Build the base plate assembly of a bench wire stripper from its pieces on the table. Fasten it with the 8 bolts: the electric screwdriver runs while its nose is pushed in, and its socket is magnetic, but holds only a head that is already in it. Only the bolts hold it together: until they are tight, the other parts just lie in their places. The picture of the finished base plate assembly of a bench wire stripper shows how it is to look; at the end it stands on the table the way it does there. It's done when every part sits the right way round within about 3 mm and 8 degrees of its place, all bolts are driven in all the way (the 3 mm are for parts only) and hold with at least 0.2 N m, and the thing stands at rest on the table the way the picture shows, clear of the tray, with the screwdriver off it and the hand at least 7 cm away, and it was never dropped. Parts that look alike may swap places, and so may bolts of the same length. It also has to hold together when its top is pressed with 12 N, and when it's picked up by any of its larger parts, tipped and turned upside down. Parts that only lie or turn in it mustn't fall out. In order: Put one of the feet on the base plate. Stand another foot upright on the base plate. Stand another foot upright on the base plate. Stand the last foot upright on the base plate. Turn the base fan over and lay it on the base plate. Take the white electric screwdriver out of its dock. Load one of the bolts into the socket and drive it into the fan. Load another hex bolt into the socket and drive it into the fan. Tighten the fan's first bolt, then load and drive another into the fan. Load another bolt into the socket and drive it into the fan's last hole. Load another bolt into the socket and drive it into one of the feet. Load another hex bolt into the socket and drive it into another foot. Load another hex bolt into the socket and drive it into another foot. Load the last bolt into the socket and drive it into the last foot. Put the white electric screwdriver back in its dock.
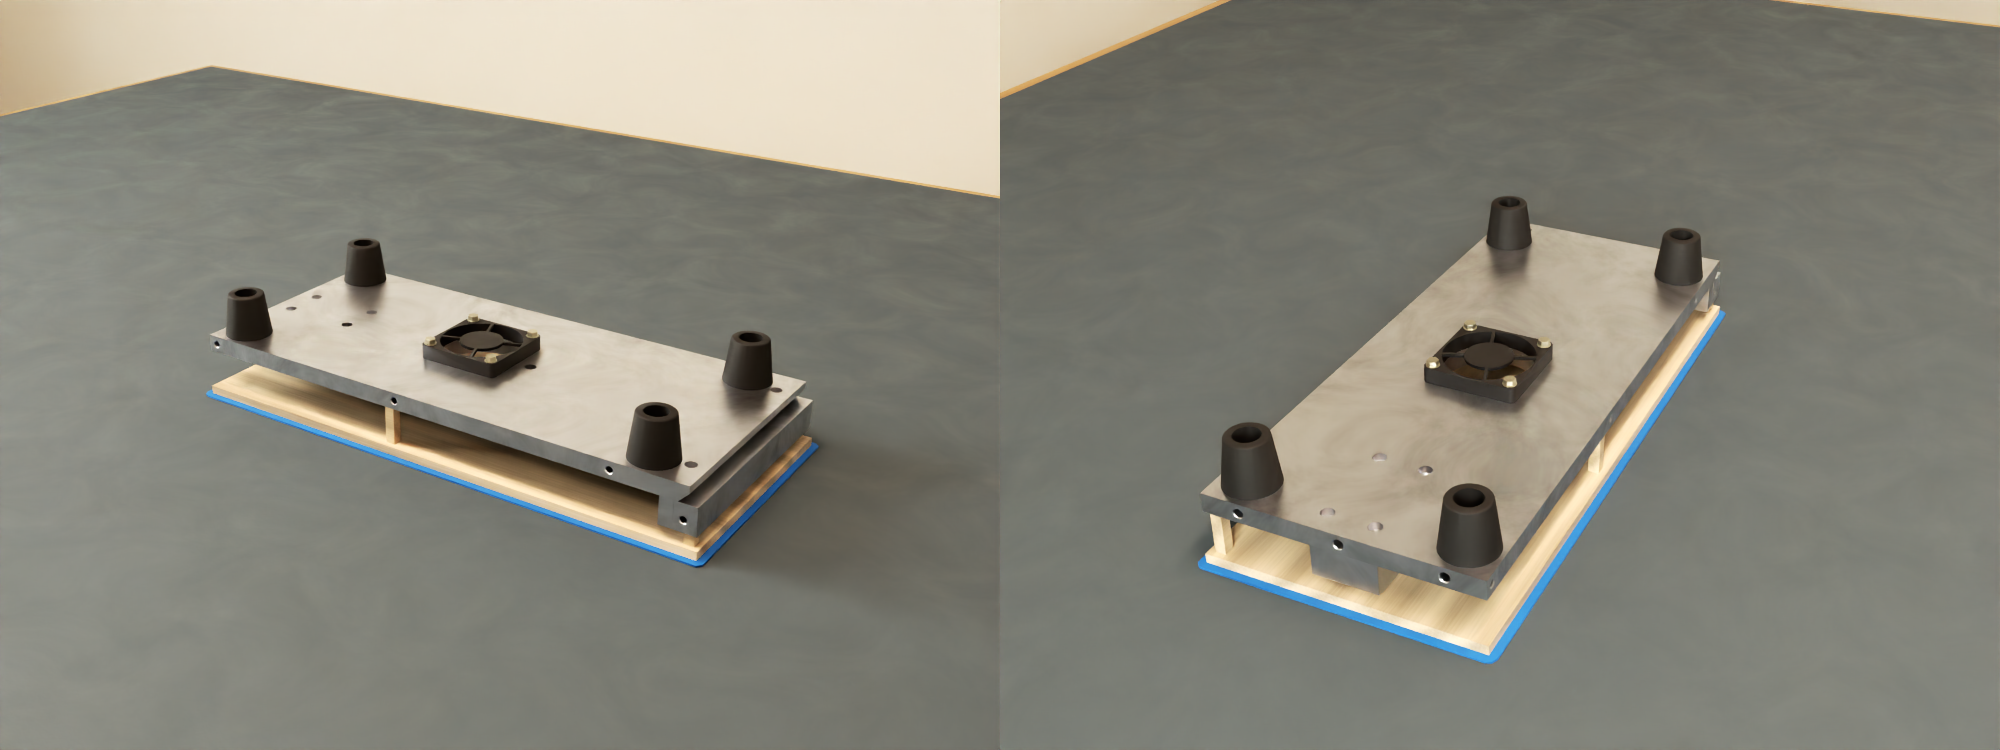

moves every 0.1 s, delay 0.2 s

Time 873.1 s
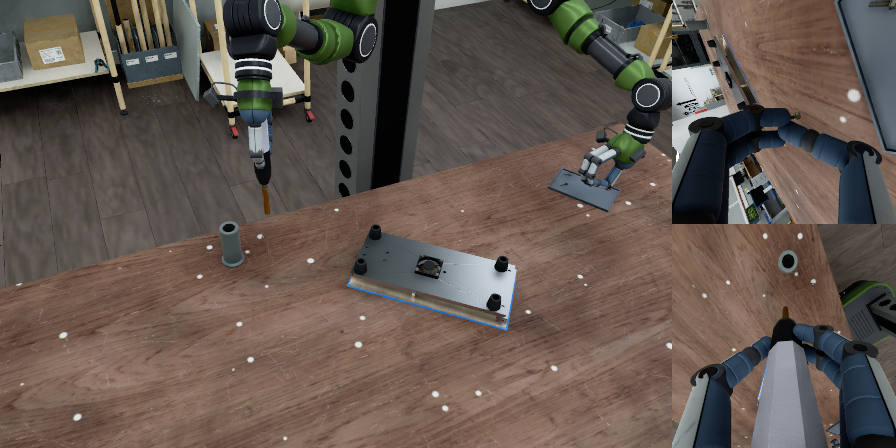C542 R473657465501600501492499600019t500482645i512517646m488520646e508640550 L644709515427550454551585511000t500504628i512497630m488496630e630634605

R565487495500481499500 L491490488506476529500
R564486496500481499500 L491490488507476529500
R564486497500481499500 L491489488508477529500t500498499i500501499m500503499
R564486498500481499500 L490489488508477530500i500502499
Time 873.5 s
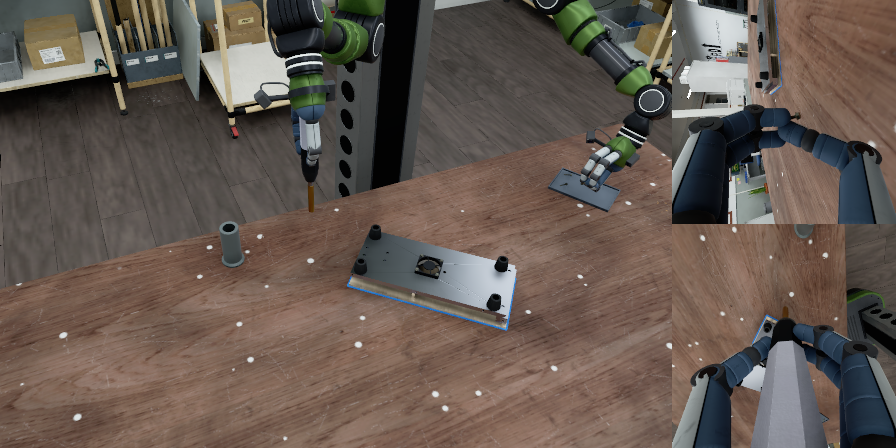C542 R495653463501600501470499595019t500482645i512517646m488520646e513640551 L640706509430529435515595526000t500504628i512497630m488496630e632633604

R564486499500482499500 L489489488509478530500i500501499
R564486499500482499500 L489489488510479530500
R564486500500482500500 L489489487511480531500i500501499
R564487501500482500500 L490489487511481531500
